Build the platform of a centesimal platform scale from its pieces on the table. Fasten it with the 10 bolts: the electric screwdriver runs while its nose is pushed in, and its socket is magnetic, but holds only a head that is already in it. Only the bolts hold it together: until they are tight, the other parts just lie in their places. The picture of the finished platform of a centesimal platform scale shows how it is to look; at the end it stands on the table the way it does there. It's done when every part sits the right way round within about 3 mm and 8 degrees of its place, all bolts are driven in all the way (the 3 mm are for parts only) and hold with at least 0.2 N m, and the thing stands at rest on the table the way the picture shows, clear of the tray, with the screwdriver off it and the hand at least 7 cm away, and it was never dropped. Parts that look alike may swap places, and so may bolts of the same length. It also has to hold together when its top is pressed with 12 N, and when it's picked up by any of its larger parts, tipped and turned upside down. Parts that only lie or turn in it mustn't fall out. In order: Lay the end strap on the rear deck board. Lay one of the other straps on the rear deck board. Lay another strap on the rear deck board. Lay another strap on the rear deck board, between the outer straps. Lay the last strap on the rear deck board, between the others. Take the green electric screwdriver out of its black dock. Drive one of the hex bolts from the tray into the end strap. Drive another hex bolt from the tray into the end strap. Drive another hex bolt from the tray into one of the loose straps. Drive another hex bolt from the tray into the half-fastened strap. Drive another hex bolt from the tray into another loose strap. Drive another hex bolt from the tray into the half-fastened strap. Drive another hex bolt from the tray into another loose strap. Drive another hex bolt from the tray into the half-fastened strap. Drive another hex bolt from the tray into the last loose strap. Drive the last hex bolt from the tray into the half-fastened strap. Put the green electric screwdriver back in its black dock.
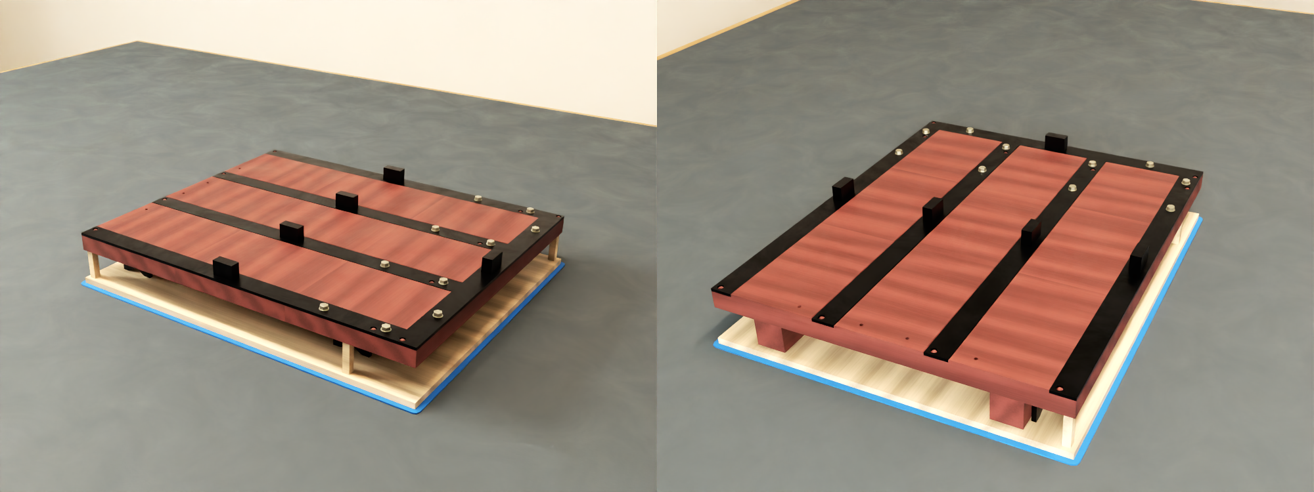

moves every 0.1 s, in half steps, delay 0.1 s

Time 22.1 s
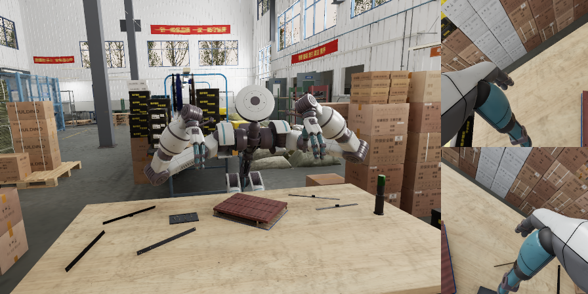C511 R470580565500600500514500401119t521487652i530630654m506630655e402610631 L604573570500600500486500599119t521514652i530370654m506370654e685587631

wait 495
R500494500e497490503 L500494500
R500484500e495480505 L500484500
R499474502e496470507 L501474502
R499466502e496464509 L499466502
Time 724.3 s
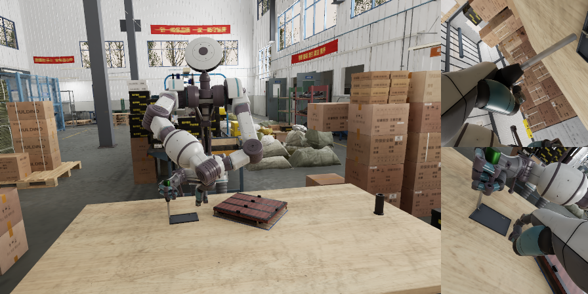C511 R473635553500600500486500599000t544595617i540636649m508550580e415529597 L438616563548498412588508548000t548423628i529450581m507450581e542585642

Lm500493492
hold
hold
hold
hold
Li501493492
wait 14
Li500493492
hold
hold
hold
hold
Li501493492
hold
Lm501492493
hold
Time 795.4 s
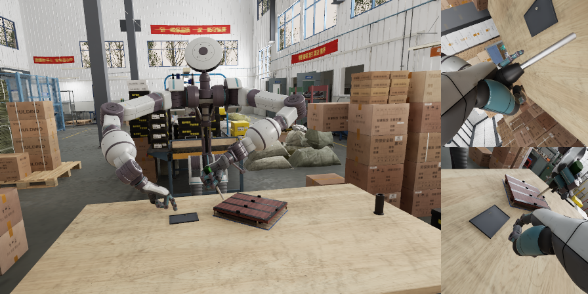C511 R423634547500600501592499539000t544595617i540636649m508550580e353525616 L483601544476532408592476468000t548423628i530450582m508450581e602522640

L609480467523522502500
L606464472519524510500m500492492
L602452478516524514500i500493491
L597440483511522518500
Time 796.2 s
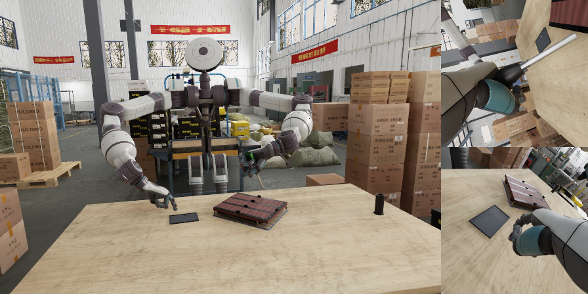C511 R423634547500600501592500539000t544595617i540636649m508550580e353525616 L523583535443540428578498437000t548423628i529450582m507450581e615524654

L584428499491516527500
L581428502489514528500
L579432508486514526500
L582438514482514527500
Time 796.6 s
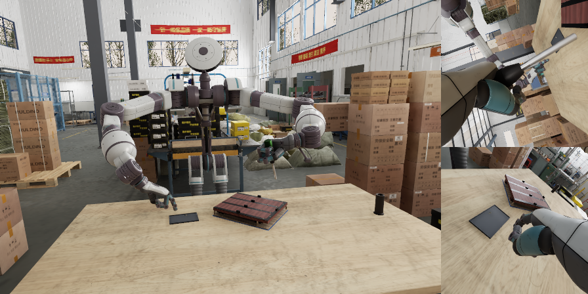C511 R423634547500600501592500539000t544595617i540636649m508550580e353525616 L540567535429524434569507428000t548423628i529450582m507450581e617526657

L588448518478514528500i502493492e499516504
L573482518483510523500
L544524511489506513500
L518548504m501493492
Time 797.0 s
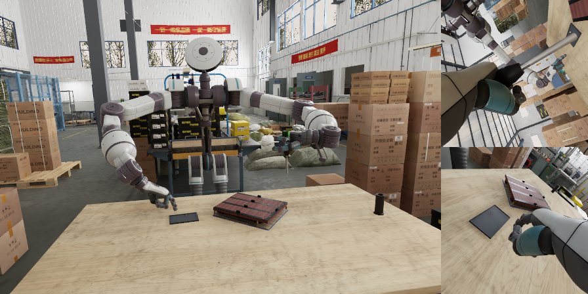C511 R423634547500600501592500539000t544595617i540636649m508550580e353526616 L557556539421501439561509421000t548423628i530450582m507450581e617530658

L504546501
L498526501500500500500
L499512502
hold
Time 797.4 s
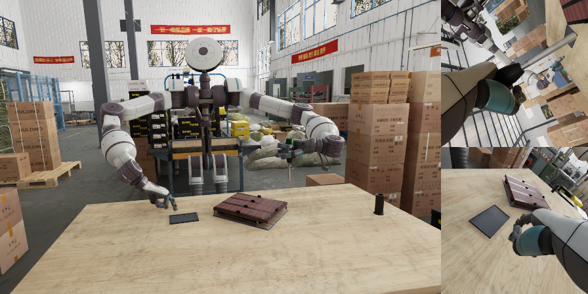C511 R423634547500600501592500539000t544595617i540636649m508550580e352525616 L559564539420497440559509420000t548423628i530450582m508450581e615535657

L502500501501500498500
L500500500i501493491
hold
Lm499492493
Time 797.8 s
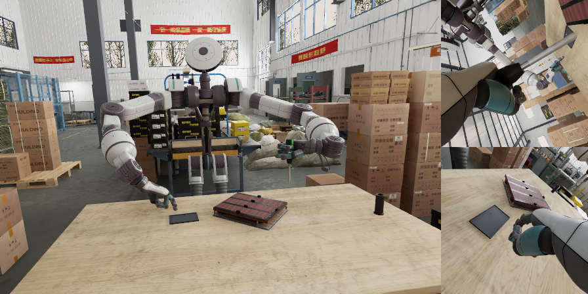C511 R423634547500600501592500539000t544595617i540636649m508550580e353525616 L559564540420497440559508420000t548423628i530450582m508450581e615535656

hold
B499501498
B497503492
B493508481
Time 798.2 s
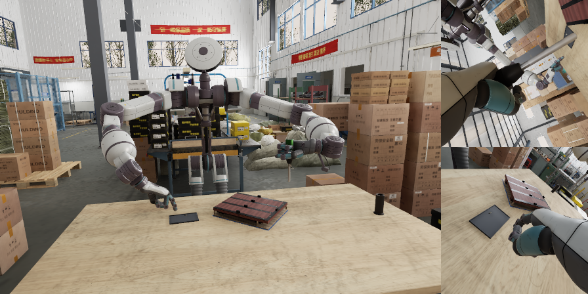C511 R423634547500600501592499539000t544595617i540636649m508550580e353525617 L559564540420497441559508420000t548423628i530450582m507450581e615535656

B489513468
B485518456
B482523447
Li501493491m500493492 B479527439
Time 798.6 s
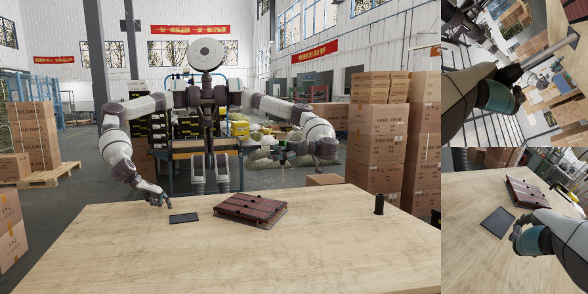C511 R413635557500600501595500531000t544595617i540636649m508550580e348525632 L547564537415497448552509415000t548423628i530450582m507450581e613535649

B477529432
B476531426
B474533422
L500498500 B474535420
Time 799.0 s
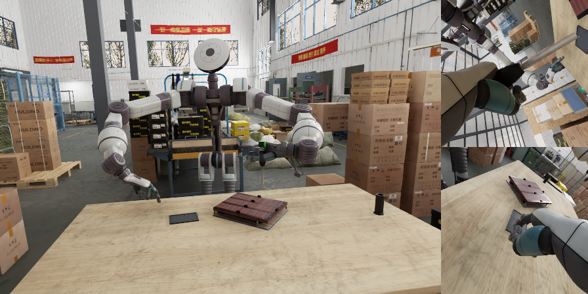C511 R393634582500600501599500512000t544595617i540636649m508550580e344525668 L521564537406497465534508406000t548423628i530450581m507450581e607535634

B474535420
Lm501492492 B474534421
B475532425
B477529430
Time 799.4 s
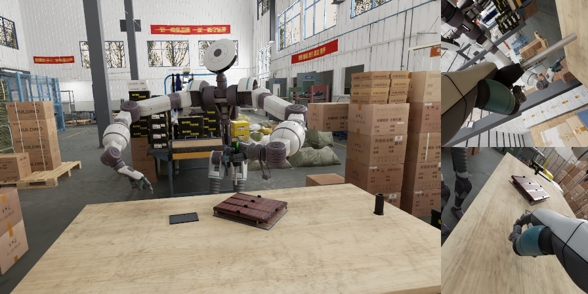C511 R375634617501600500599499488000t544595617i540636649m508550580e348525712 L489564543401497488511508401000t548423628i530450581m508450581e595535617

B479526438
B482523446
B485519456
B489514466
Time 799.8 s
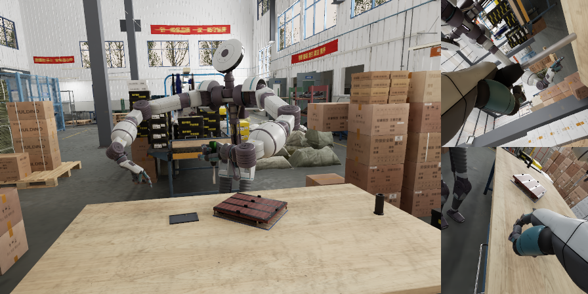C511 R368634647501600500595499470000t544595617i540636649m508550580e359526746 L466564553400497507493508401000t548423628i530450581m508450581e584535606

Lm500492492 B492509478
Li500493492 B496504489
hold
hold
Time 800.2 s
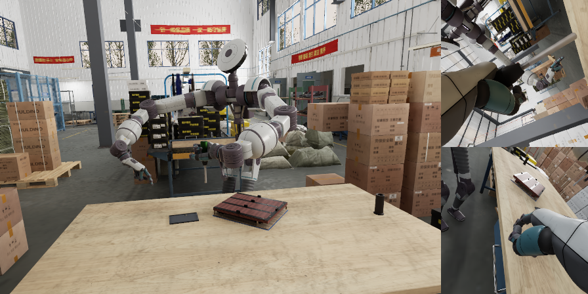C511 R367634659501600500593499463000t544595617i540636649m508550580e365526758 L458564558401497514486508401000t548423628i530450581m508450581e579535602

Lm499492492
hold
hold
Li501493491
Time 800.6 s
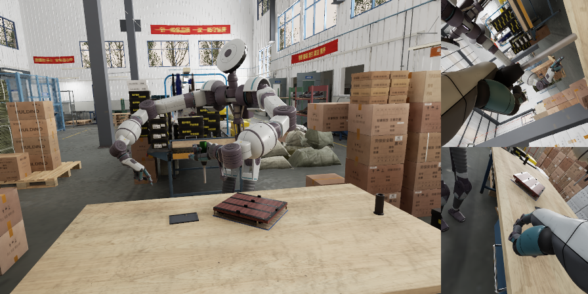C511 R366635659501600500593499463000t544595617i540636649m508550580e365526758 L457564558401497514486509401000t547423628i529450582m507450581e579535602

hold
hold
Li502493492m501493493
hold
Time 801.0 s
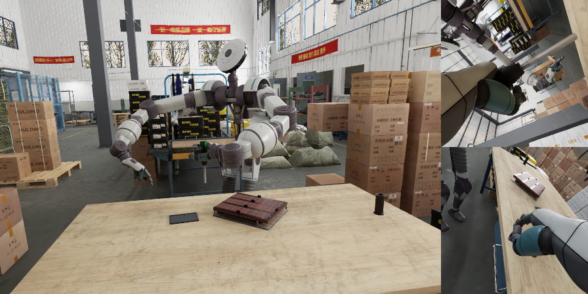C511 R366634659501600500593499463000t544595617i540636649m508550580e365525758 L457564558401497514486508401000t547423628i529450582m507450581e579535602

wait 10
Lm499493492
Li501493491
hold
hold
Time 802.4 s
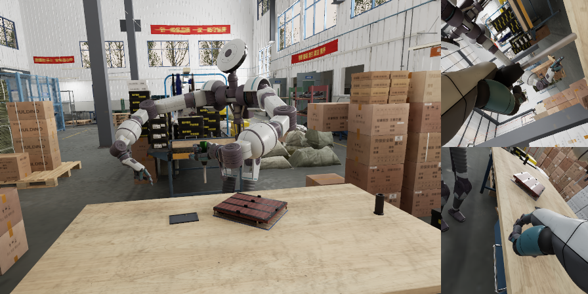C511 R366634659501600500593499463000t544595617i540636649m508550580e365525758 L457564558401497514486508401000t548423628i530450581m507450581e579535602

hold
hold
hold
hold
Lm500493492
hold
hold
hold
Lm501492493
hold
hold
hold
hold
Li500493492m500493492
hold
hold
hold
Lm500493492
hold
Li501493492
hold
hold
hold
hold
Li502493491
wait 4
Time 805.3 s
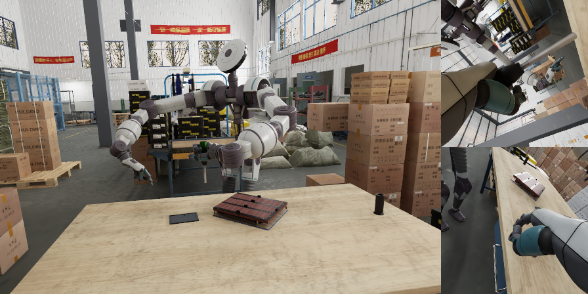C511 R366634659501600500593499463000t544595617i540636649m508550580e365525758 L457564558401497514486508401000t548423628i530450581m508450581e579535602

Lm499492493
hold
hold
Li501493492
hold
Lm500493492
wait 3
R500490500
R501476498
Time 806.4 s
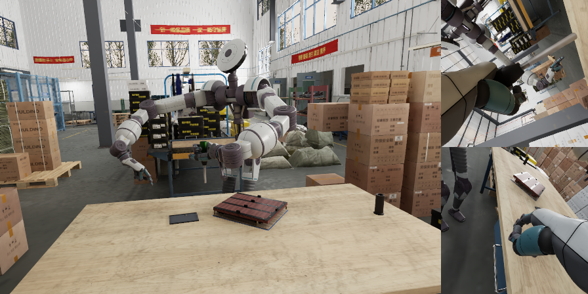C511 R366634659501600500593499463000t544595617i540636649m508550580e365525758 L457564558401497514486508401000t548423628i530450581m507450581e579535602

R507458486500502500500
R514446474500504500500
R526444450500508500500
R539450428500512500500 Lm501493492
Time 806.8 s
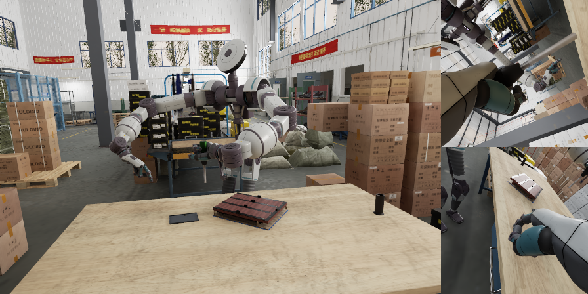C511 R368627656501600500592500462000t544595617i540636649m508550580e364521758 L457564558401497514486508401000t548423628i530450581m507450581e579535602

R548466413500516500500
R550480406500518500500 Li500493492
R552494406500518500500
R554500405500516500500
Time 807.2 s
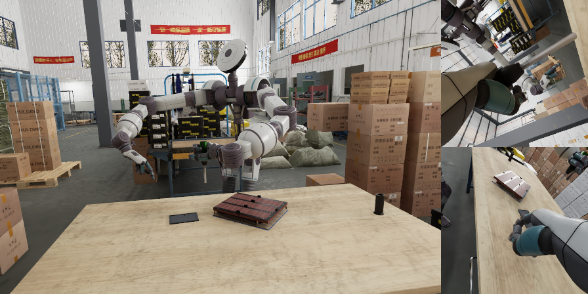C511 R377619639501600501588500452000t544595617i540636649m508550580e366518748 L457564558401497514486509401000t548423628i530450581m508450581e579535602

R554506405498516501500e528502425
R551510404498518501500 Lm500493492
R552514406498518501500
R553518410498516501500 Li501493491
